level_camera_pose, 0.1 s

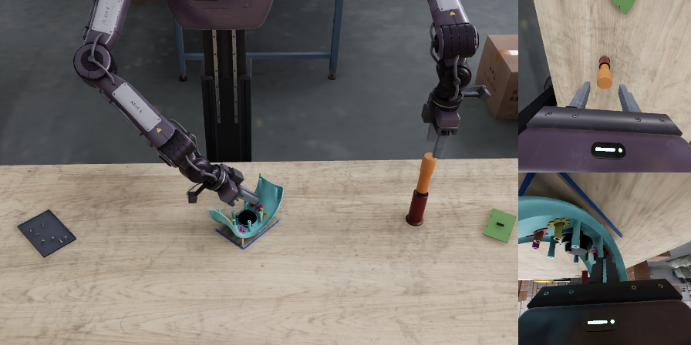R -18 1120 1165, 69 70 19, -28 2 96, 6. L 431 911 1137, -1 100 0, 1 0 -100, 53. Base. Camera 1176, 0 66 75, 100 0 0
R496780541569570519472502596006 L608728534499600500501500400053 B500500500

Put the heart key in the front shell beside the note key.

R495781541569570519472502596020
